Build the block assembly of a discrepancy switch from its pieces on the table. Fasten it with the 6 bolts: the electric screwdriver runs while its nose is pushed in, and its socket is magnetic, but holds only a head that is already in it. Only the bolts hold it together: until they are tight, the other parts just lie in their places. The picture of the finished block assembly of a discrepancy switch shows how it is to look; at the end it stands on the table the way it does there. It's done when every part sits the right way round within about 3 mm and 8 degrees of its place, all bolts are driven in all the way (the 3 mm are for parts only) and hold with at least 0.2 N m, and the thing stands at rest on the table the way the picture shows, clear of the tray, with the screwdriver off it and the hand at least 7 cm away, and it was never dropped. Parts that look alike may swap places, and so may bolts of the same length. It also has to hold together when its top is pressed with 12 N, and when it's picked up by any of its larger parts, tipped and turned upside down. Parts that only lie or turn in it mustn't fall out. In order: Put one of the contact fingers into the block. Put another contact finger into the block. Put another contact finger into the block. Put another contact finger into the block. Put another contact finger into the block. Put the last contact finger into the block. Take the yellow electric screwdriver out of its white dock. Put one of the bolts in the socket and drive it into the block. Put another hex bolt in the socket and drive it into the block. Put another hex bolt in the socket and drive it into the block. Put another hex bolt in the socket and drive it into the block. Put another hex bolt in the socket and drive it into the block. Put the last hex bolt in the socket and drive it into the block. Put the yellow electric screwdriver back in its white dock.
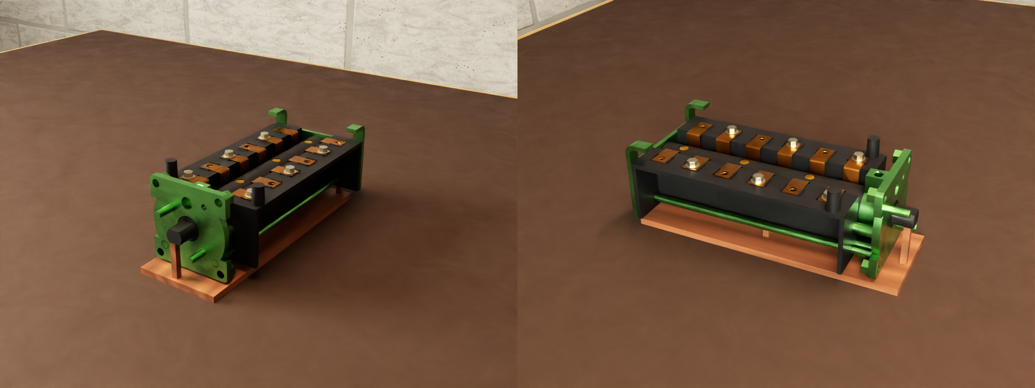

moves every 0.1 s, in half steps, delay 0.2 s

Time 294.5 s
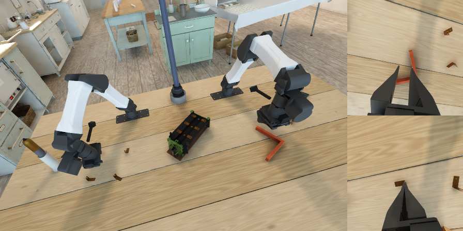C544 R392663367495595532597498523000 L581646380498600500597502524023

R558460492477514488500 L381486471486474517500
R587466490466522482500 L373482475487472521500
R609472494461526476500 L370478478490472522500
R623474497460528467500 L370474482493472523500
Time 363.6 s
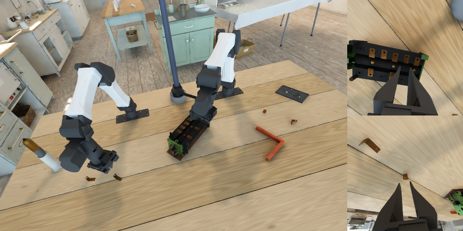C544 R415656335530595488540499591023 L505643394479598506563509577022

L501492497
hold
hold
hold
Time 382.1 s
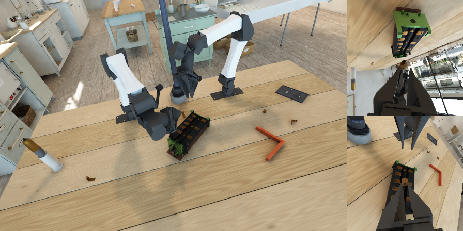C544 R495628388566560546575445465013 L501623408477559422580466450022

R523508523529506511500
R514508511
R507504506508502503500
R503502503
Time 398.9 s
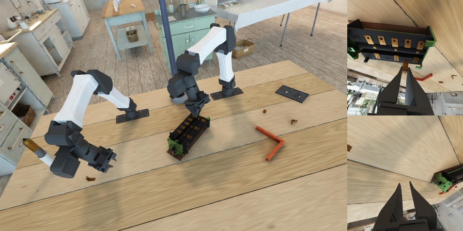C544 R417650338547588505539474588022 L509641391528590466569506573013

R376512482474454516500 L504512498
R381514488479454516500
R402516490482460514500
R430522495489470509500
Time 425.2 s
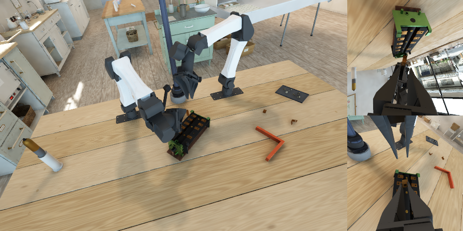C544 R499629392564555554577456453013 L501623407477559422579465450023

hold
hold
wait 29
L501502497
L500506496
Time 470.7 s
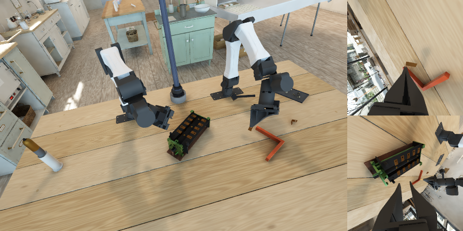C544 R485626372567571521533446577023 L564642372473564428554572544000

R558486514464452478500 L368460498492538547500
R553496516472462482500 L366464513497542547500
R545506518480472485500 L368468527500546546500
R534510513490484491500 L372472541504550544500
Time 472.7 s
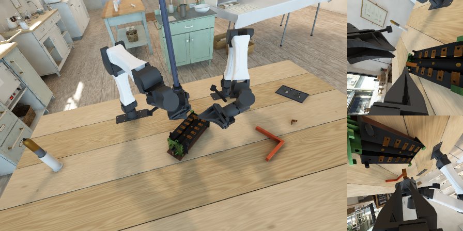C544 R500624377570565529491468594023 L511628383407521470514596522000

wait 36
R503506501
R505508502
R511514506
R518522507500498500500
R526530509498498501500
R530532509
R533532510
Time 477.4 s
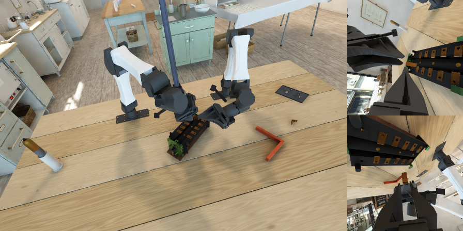C544 R507631379570565529490470595023 L511628383407521470514596522000

hold
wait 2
R501508502
hold
hold
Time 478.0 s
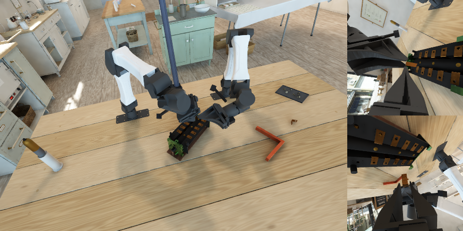C544 R508632379570565529490470595023 L511628383407521470514596522000

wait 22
R503504501
R503502501498500501500
hold
R500500500
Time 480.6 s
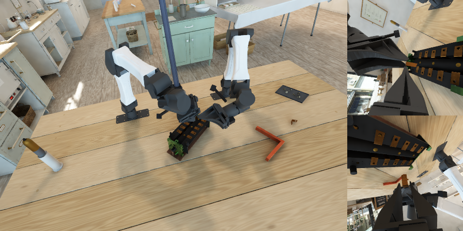C544 R508632380570565529489470595023 L511628383407521470514596522000

hold
hold
hold
hold
R500500500
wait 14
R499500498500500500497
hold
R500500500500500500497
hold
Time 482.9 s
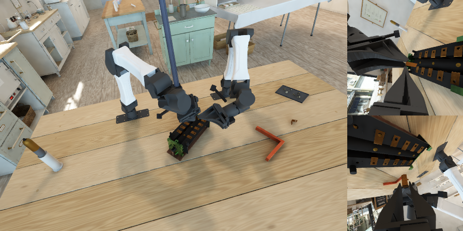C544 R508632379570565528490470595020 L511628383407521470514596522000

R500500500500500500497
hold
R500500500500500500497
hold
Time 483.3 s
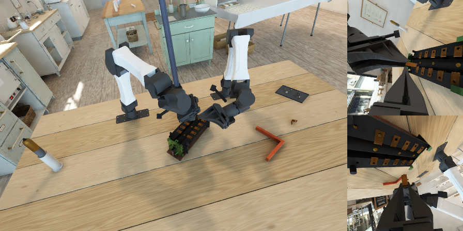C544 R508632379570565528490470595013 L511628383407521470514596523000

R500500500500500500497
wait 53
L498502501503502501509
L500502500500500500500
L502500499
L500500500
L500500500
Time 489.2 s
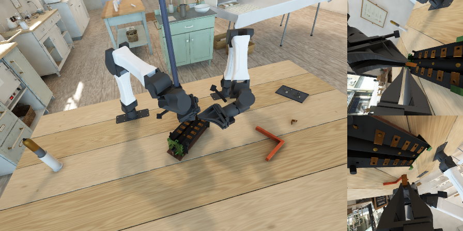C544 R508632379570565528490470595013 L511628383407521470514596523008

hold
L504498500
L516496502497500499500
L529494501497498497500
L544496492492492492500
R499500498 L558502477487488486505
R497504497497506503500 L571520454483482475500
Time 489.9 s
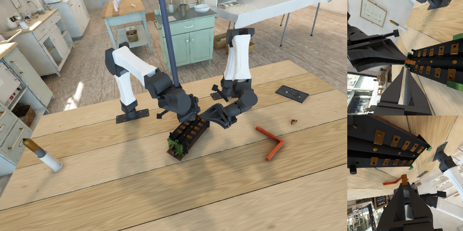C544 R508632379570565528490470595013 L516629383408522468516596522008

R492510492493512509500 L582536434478478464500
R482520479490524517500 L593548422476478454500
R475524472486534523500 L600556424478478449500
R470526465483544525500 L608558431480482445500
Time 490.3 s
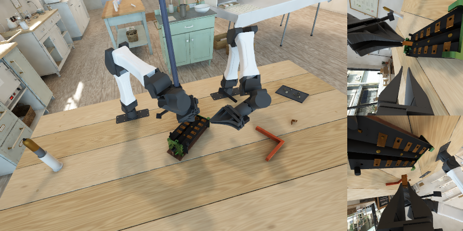C544 R506634378568570522497472596013 L528634373417534455531594513013

R465524461479552527500 L614558442484484444500
R463520460477556523500 L619554453488490442500
R463516460478556519500 L622550464492494442500
R462514462478554514500 L627546477497498443500
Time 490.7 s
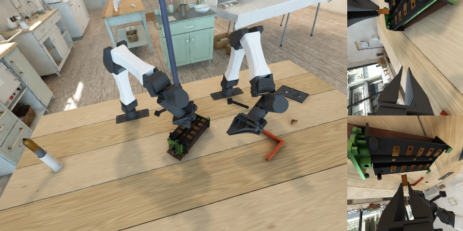C544 R501639371559581496528484595013 L547643363436552443559580507013

R465516465481548511500 L630544489501502443500
R474518474485536506500 L633540505506506443500
R482520484491526504500 L635536515510510443500
R492516492494514501500 L636532526514514446500
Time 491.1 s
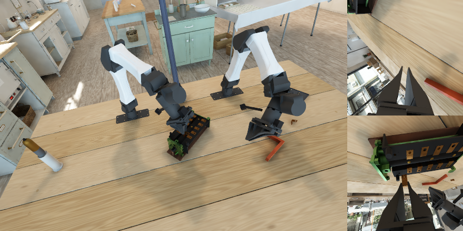C544 R495642365548583471555498584013 L569651360457570442583556506013

L634528533517516449500
R500502500 L632522543520520452500
L629518551524522455500
L624512559527526458500
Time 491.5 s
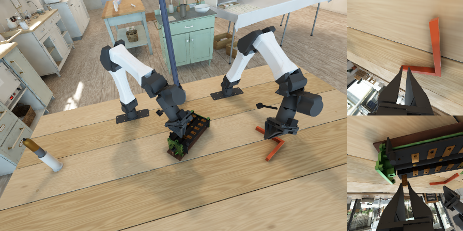C544 R494644364546582466560500580013 L591656365477584452596527501013

L621508567531530460500
L614500572532532464500
L611496578535536470500
L602492580536536473500
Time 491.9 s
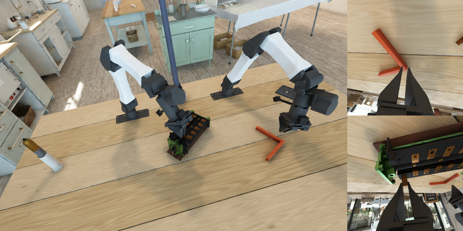C544 R494644364546582466559500580013 L612657375492595469599504487013

L593494577535534480500
L567504564529528487500
L545512548523520492500
L525516526
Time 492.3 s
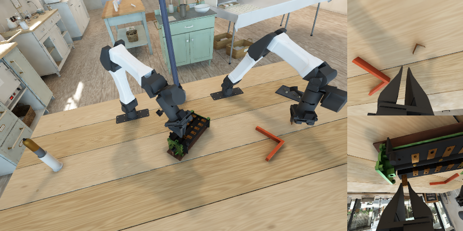C544 R494644364546582466559500580013 L628656388501599489595495468013

L515512509
L505508502502502499500
L503506503
hold
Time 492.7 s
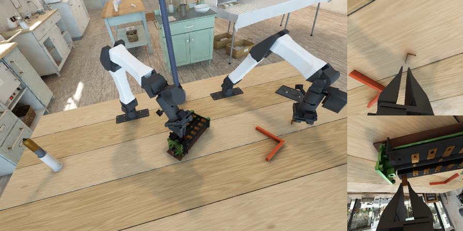C544 R494644364546582466559500580013 L631658391503600494593495463013

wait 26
R502500499500500500500
R502502499502500504500
R504506500502500506500
R504510498502502506500
R504518498502502506500
R502524499
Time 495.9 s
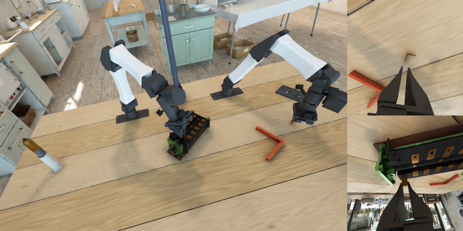C544 R494645364544584467560500580013 L631658391503600494593495463013

R500528500
R503528501
R503530503
R503524501
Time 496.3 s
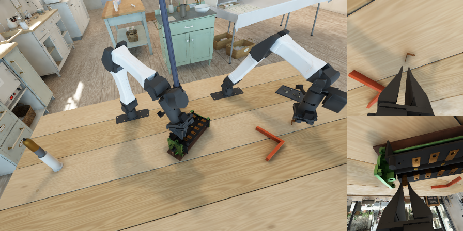C544 R494649364542585468560501580013 L631658391503600494593495463013

R502518499
hold
hold
R502504499500500500500
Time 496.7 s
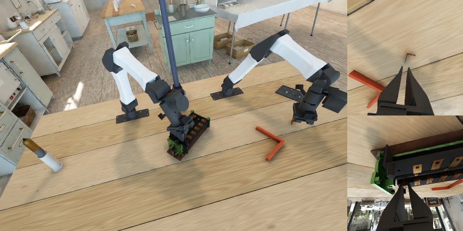C544 R494652364542585468560501580013 L631658391503600494593495463013

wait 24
R501502497
R501500497500500500514
R502500499500500500504
hold
hold
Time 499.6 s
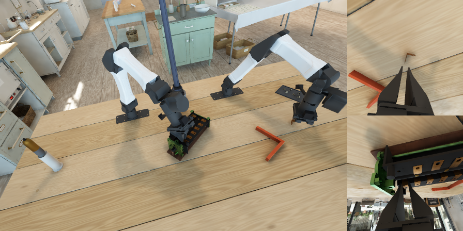C544 R494652365543585469560499580019 L631658391503600494593495463013

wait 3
R499498494496500500500
R499492494
R498488494
R495480498
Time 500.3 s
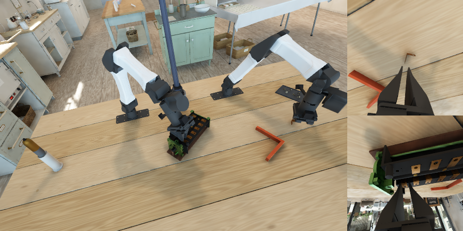C544 R495651365543584468560500580017 L631658391503600494593495463013

R487468501
R485456506
R485458506
R489468505
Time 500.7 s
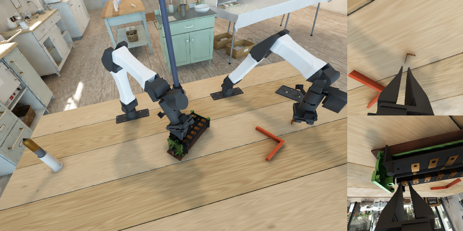C544 R493648366543584468560500580017 L631658391503600494593495463013

R493484503497502499500
hold
R495494498
hold
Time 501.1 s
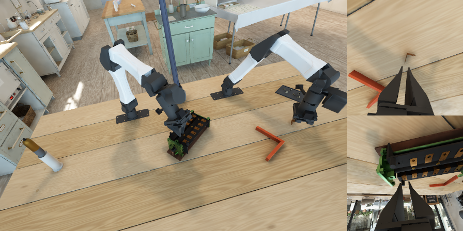C544 R492644366543584467560500580017 L631658391503600494593495463013

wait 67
L501506502
L501510502
L503520503501500502500
L502530504
L498538501
L500540500498502501500
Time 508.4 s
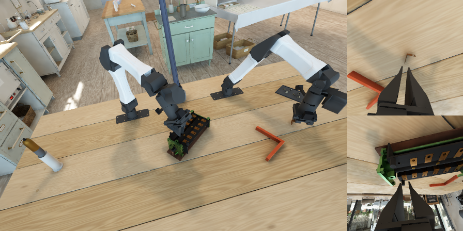C544 R492644366543584467560500580017 L631660391502600494593496463013

L502536504
L499530503
L498522501501500502500
L500514500
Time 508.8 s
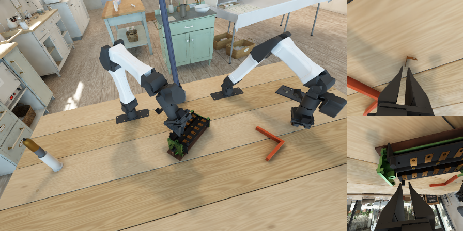C544 R492644366543584467560500580017 L631666391502600493592495462013

L501510502
hold
hold
hold
hold
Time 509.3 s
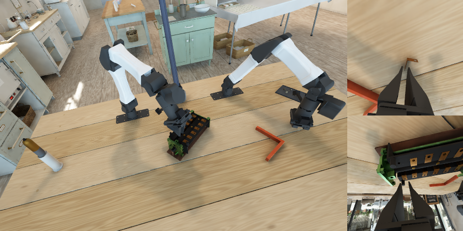C544 R492644366543584467560500580017 L631667390502600493592495462013

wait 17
L497502499
L497500499500500500497
L500500500
L500500500500500500497
hold
L500500500500500500497
hold
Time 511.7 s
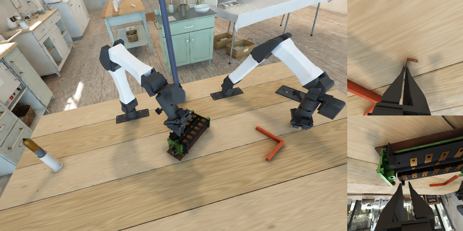C544 R492644366543584467560500580017 L631667390502600493592495462005

hold
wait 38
R498496501500500500506
R503496503499502498500 L500494500
R512494508498506496500 L499488498
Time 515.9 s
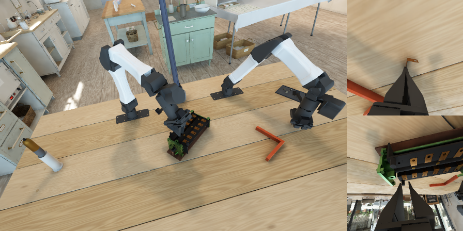C544 R492644366543584467560500580017 L631667390502600493592495462000

R527492521498514494500 L496476495498498501500
R542490541496522491500 L491464495496496502500
R559486560495532485500 L468458497494488507500
R569478573495542478500 L443460499492478512500
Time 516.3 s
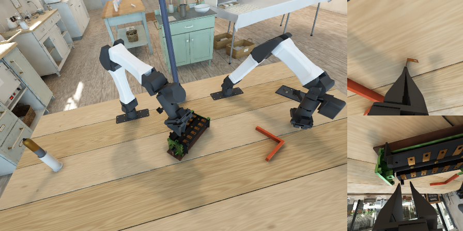C544 R495644368543583465564499577023 L630665390501600494593496463000

R574470579495546469500 L417468495489464520500
R576464585495546463500 L396478493488454527500
R572462591497544458500 L381484493490448533500
R570458596499542452500 L375486498494444535500
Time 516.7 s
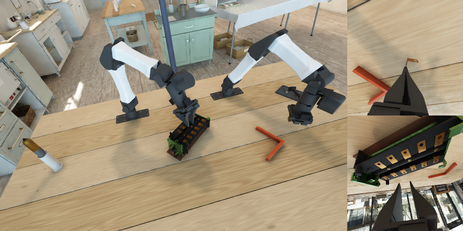C544 R507640380544576452579491560023 L620659390495599488597503476000

R564456601502540449500 L374482501496444537500
R559452601505536446500 L375478504499446538500
R552452593506532445500 L378476505502448540500
R543458579508526448500 L380474509505448541500
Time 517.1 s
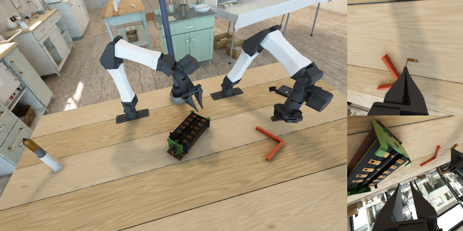C544 R519633397550562440586468539023 L599657390479596481597523508000

R535472555507520460500 L380472511508450544500
R528488529504512474500 L382468514511450545500
R519498509 L385464517516452546500
R510506498500504496500 L390462522519454544500
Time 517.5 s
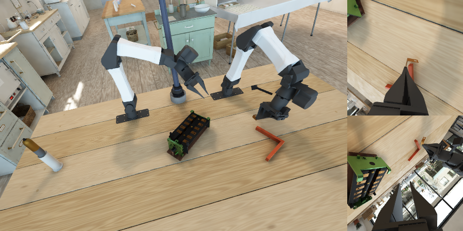C544 R526627409557550435579444525023 L579652391462589476582545537000

R504508498 L396460521522456545500
R502508499 L401460523524458546500
L406460526527460547500
L412460528531462546500
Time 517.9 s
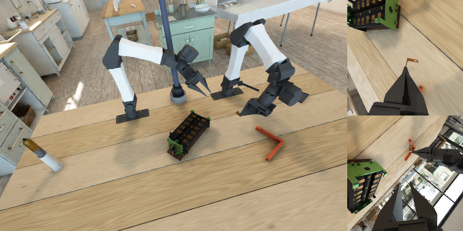C544 R528627409557548434577441523023 L560646395447580473554557562000

L421460528533466547500
L429462527534468544500
L441466526532472538500
L455472522527478532500
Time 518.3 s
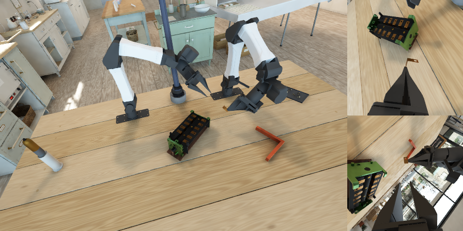C544 R528627409557548434577441523023 L546639400432569474523553581000

L470480517519486522500
L482488510511492515500
hold
hold
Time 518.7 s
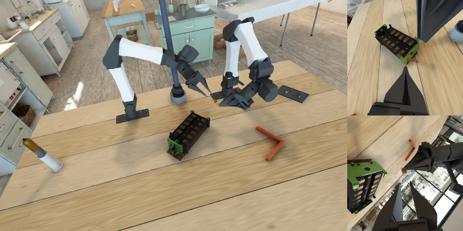C544 R528627409557548434577441523023 L539635403424560475504542590000

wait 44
R501504497
R503506497500500500500
R508506492
R517510484502500499500
R522514475
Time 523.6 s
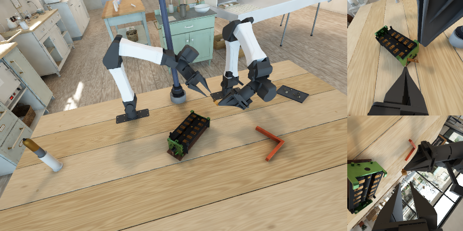C544 R528627409557548434577441523023 L538635403424560475502541591000

R527518471
R528518468502500499500
R527516471
R522512475
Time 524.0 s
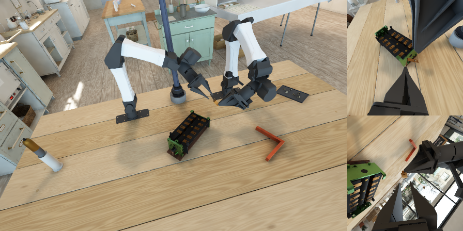C544 R531630405557549434577441523023 L538635403424560475502541591000

R515506485
R511504491
hold
hold
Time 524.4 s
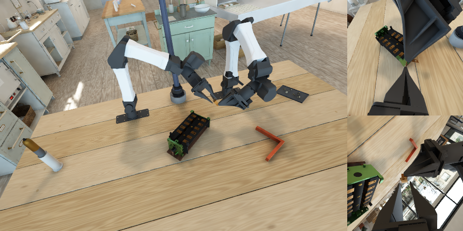C544 R534632401557549434577441522023 L538635403424560475502541591000

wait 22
R504498500
R501498502
R500500500500500500497
hold
R500500500500500500497
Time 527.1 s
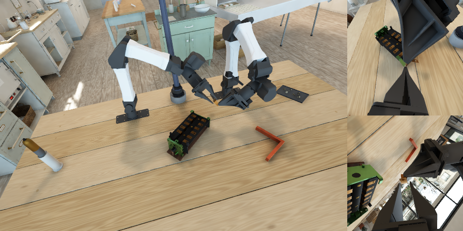C544 R535632402557549434577440523022 L538635403424560475502541591000

R500500500500500500497
R499500498500500500497
R500500500500500500497
R502500504500500500497
